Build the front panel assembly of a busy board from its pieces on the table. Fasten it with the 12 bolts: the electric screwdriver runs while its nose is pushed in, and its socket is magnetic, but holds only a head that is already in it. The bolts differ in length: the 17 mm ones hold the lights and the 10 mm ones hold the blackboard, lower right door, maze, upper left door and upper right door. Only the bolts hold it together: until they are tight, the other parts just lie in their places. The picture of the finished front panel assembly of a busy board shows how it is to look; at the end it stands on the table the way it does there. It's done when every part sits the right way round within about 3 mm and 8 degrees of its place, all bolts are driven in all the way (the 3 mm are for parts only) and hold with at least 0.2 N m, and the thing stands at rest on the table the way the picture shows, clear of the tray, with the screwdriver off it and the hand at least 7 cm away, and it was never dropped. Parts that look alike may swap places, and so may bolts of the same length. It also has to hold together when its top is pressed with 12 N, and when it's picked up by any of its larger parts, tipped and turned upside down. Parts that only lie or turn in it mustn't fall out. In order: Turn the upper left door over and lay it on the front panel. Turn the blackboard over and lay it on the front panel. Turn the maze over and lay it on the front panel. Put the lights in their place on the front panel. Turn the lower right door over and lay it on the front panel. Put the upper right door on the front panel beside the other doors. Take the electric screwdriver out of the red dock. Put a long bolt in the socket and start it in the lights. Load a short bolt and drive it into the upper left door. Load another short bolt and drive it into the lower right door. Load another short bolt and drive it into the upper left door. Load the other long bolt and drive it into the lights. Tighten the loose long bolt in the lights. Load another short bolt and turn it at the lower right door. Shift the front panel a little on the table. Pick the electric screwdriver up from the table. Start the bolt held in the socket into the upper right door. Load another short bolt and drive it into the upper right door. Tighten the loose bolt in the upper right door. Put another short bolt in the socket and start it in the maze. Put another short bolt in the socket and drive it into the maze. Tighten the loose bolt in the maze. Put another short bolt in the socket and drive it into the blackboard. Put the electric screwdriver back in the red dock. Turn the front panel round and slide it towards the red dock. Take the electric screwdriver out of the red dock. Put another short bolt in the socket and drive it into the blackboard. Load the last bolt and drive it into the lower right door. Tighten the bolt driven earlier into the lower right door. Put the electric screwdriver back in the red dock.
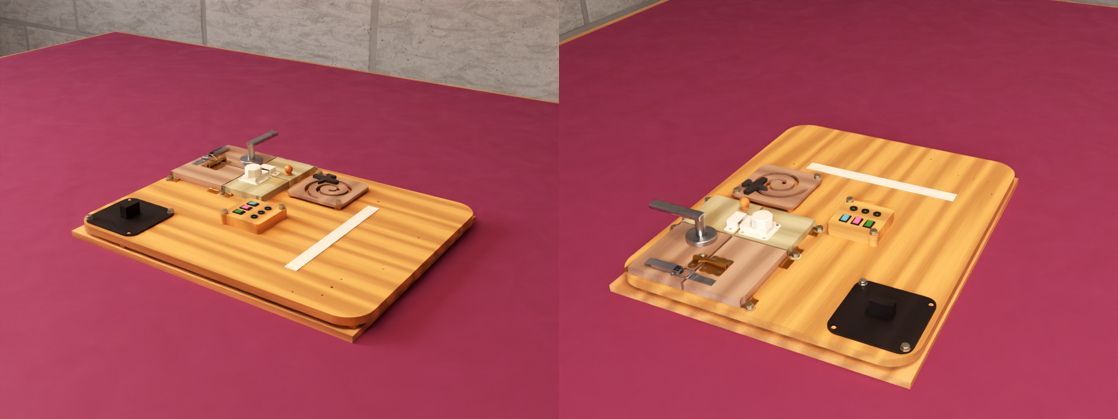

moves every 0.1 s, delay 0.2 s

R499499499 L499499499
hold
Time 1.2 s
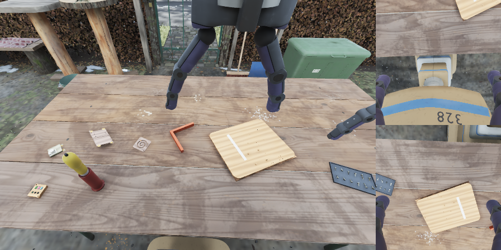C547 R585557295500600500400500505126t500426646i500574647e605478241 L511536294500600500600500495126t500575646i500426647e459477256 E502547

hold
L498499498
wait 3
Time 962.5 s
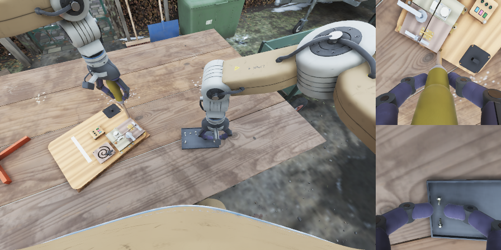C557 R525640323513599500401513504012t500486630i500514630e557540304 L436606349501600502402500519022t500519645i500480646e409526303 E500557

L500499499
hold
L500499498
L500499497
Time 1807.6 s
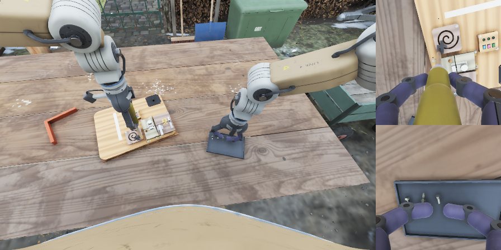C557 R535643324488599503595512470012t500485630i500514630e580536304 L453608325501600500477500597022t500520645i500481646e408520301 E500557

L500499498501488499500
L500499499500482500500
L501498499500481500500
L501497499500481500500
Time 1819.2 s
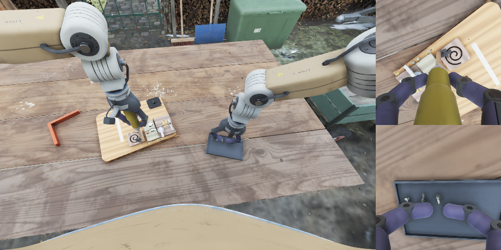C557 R535648324488599502595512470012t500485630i500514630e579540304 L453614325500600501402500520022t500520645i500481646e407531303 E500557

hold
hold
hold
hold
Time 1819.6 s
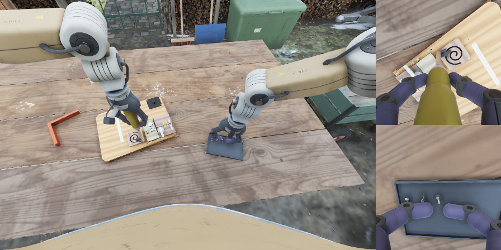C557 R535647324488599503595512470012t500485630i500514630e579540304 L453614325500600501402500520022t500520645i500481646e407531303 E500557

hold
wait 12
R500500500500496500500
R500502501500491500500e500508499
R500504501501488500500
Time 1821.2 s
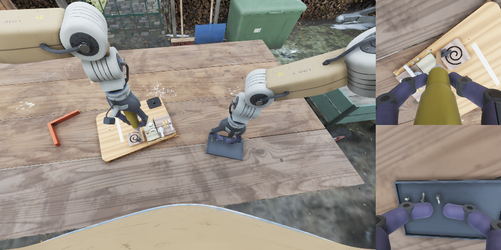C557 R535648324488599503595512471012t500485630i500514630e579540304 L453614325500600501402500520022t500520645i500481646e407531303 E500557

R501505500501488500500
R500503500500491501500e500508499
R500502499
R501502499500499500500
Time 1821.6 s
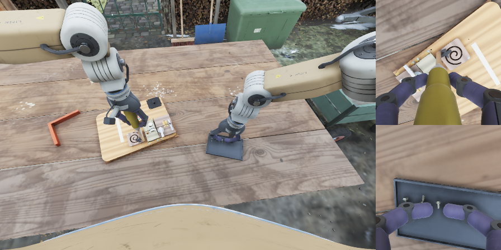C557 R535650325488599501598512485012t500485630i500514630e578542304 L453614325500600501402500520022t500520645i500481646e407531303 E500557

R501502499
R500502499
R500502499
R500498499
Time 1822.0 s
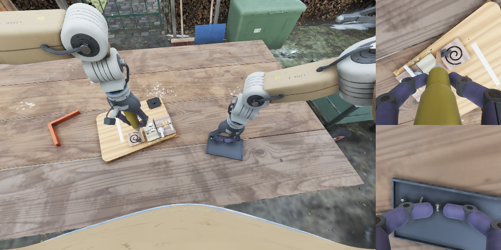C557 R535652325488599500599512489012t500485630i500514630e579545303 L453614325500600501402500520022t500520645i500481646e407532303 E500557

hold
Ri500501501
hold
hold
hold
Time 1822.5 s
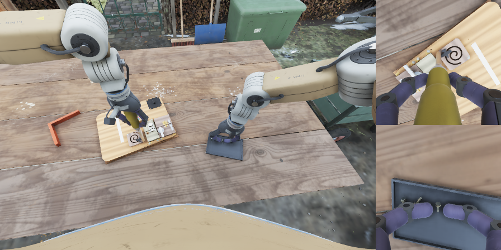C557 R535652325488599500599512489012t500485630i500513630e579545303 L453614325500600501402500520022t500520645i500481646e407532303 E500557

hold
Rt500502500i500498500
R500500499t500502499i500497499
R500502499t500503498i500496498
R500503498t500503498i500496498
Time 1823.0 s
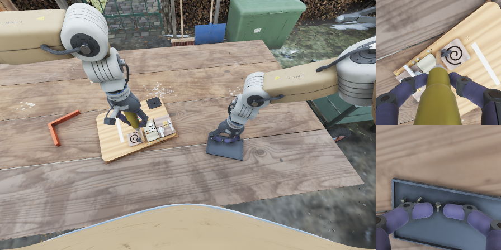C557 R535652325488599500599512489010t500486630i500513630e579545303 L453614325500600501402500520022t500520645i500481646e407532303 E500557

Ri500497499
hold
Ri500499501
Rt500501500i500499501
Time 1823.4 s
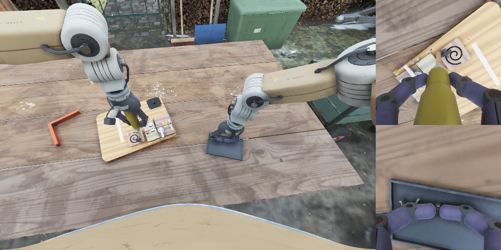C557 R535653325488599501599512489003t500489628i500509628e578546303 L453614325500600501402500520022t500520645i500481646e407532303 E500557

R500501499
Rt500502500i500498500
hold
hold
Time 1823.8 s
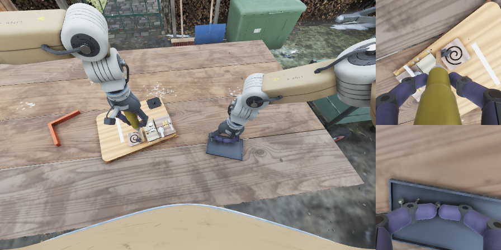C557 R535653325488599500599512489001t500490628i500508628e578546304 L453614325500600501402500520022t500520645i500481646e407532303 E500557

R500499499500500500500t500501500i500498501
hold
R500499499t500501500
Rt500502500i500498500
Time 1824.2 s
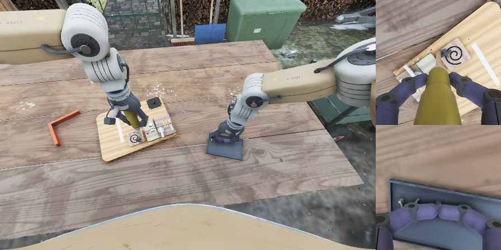C557 R535652325488599500599512489000t500491628i500507628e578546304 L453614325500600501402500520022t500520645i500481646e407532303 E500557

hold
hold
Rt500501500
R500500499t500500499i500499500
Rt500499500i500501500
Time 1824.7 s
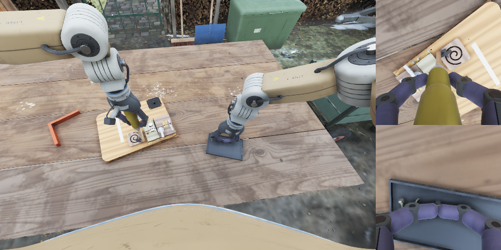C557 R535652325488599500599512489000t500492629i500507629e578545304 L453614325500600501402500520022t500520645i500481646e407532303 E500557

R500501499i500501500
Ri500501501
Rt500502499i500498500
R500501499i500497500
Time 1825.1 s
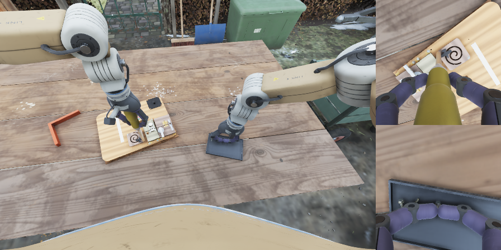C557 R535653325488599500599512489000t500491629i500507628e578546304 L453614325500600501402500520022t500520645i500481646e407532303 E500557

hold
Rt500502500
hold
hold
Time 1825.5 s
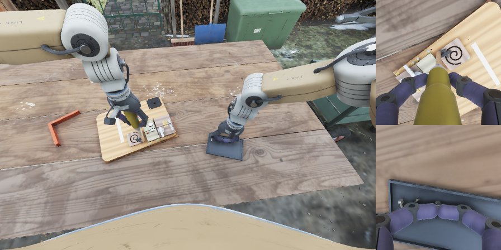C557 R535653325489599500599511489000t500492629i500506628e578546304 L453614325500600501402500520022t500520645i500481646e407532303 E500557

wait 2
R501500498500500499500
R503498498500500498500
R507498498499500495500
R509498498499500492500i500497499
R510498497499500490500t500502499
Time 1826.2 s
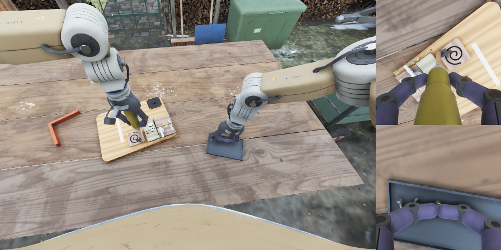C557 R536652325491600500599509489000t500492629i500506629e578545304 L453614325500600501402500520022t500520645i500481646e407532303 E500557

R510498498500500491500i500496498
R508498499500500493500
R505499499500500495500i500497498
Rt500501500i500499500
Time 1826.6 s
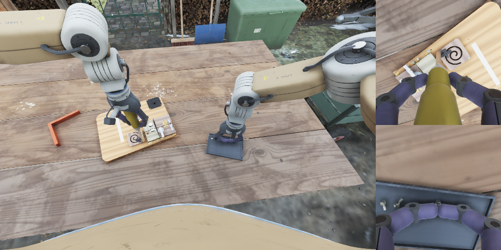C557 R541652325504600499599496489000t500492629i500506629e572544304 L453614325500600501402500520022t500520645i500481646e407532303 E500557

Rt500499500i500502500
Rt500497500i500503500
Ri500503500
hold
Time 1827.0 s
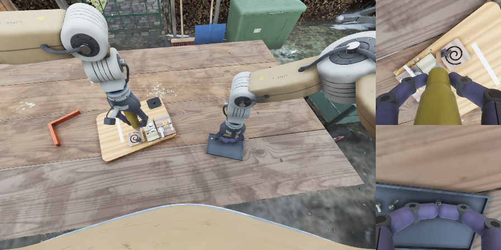C557 R542652325507600499599493489000t500492629i500507629e570544304 L453614325500600501402500520022t500520645i500481646e407532303 E500557

Rt500496500i500504500
Rt500495501i500503500
R501499498t500495501
hold
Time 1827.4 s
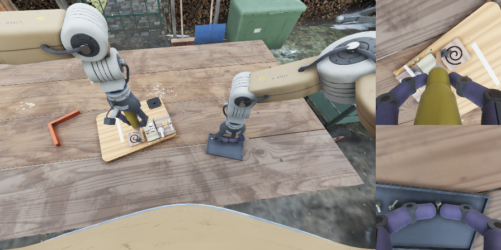C557 R542652325507600499599493489006t500488629i500510629e570544304 L453614325500600501402500520022t500520645i500481646e407532303 E500557

R500498499
R500496499
R500494499
R501491499t500501500i500501500
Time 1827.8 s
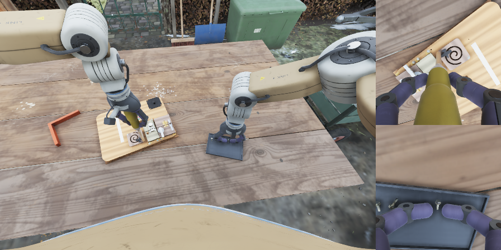C557 R542652324507600499599493489011t500485629i500512630e570544304 L453614325500600501402500520022t500520645i500481646e407532303 E500557

R501490498
R501493498i500502501
hold
hold
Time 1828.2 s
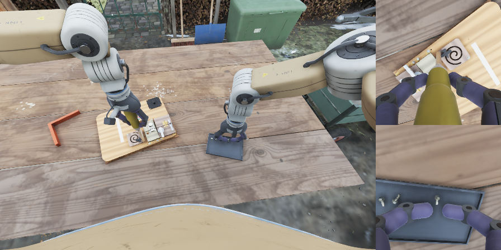C557 R542649324507600499599493489011t500485629i500512630e571542304 L453614325500600501402500520022t500520645i500481646e407532303 E500557

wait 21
Li500544472
hold
hold
R500499499
R500501500499502500500
R501503501499503500500
R501503501500503500500
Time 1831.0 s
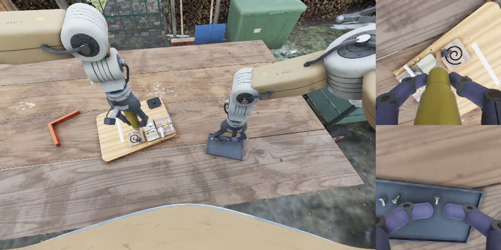C557 R542649324507600499599493489012t500485629i500514630e571542304 L453614325500600501402500520022t500520645i500481646e407532303 E500557

R501502500500503500500
R500502499
R500502499
R501502499
